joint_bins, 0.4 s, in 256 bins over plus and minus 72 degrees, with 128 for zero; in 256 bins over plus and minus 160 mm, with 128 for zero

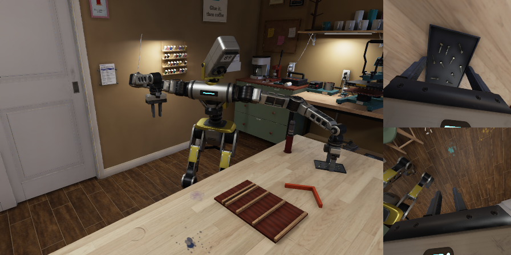R joints 111 56 -92 113 -73 100 9, 384 -225 255, 0 0 -100, 77 -64 0, 27. L joints 120 107 -131 56 -90 75 -137, 168 730 14, 0 0 -100, 100 1 0, 96. Torso joints 349. Base. Camera 1525 429 679, -87 -33 -36, -36 93 0

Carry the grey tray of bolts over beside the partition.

128 128 128 128 128 128 128 63 126 129 134 129 126 131 128 199 128 128 128 128
